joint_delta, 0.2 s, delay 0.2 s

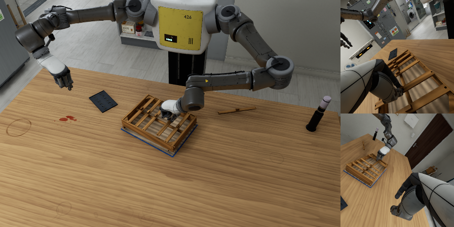R joints 49 78 -24 102 113 -80 -34, 597 -379 1052, 1 1 -100, 35 94 1, 10, tips 15 32 134, 16 70 135, 7 47 80, -11 44 71. L joints 71 54 -77 119 105 -46 -38, 504 46 863, -2 -7 -100, 27 96 -8, 0, tips 17 -40 134, 18 -57 136, 7 -48 67, -11 -46 60. Torso joints 668. Base. Camera 1333 275 1816, -66 -18 -73, -26 97 -1

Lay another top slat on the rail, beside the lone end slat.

R500500500500500500499499t500500500i500500500m500500500r500500500 L496494504488518493492501t501472487i506528486m500500500r500500500
